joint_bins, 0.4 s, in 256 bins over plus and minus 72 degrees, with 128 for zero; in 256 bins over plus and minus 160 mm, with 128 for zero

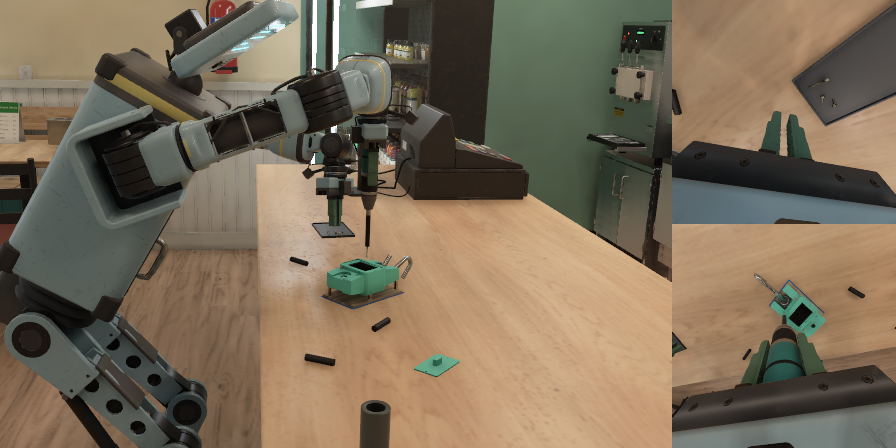R joints 140 5 -96 76 -70 91 -110, 519 27 256, 1 1 -100, 1 -100 -1, 37. L joints 88 72 -63 98 91 -83 -20, 480 418 54, 0 -20 -98, 69 71 -15, 10. Torso joints 363. Base. Camera 293 -1575 578, 9 96 -26, 100 -9 2

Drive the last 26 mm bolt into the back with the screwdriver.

128 128 128 128 128 128 128 0 130 130 121 131 115 127 75 23 128 128 128 128
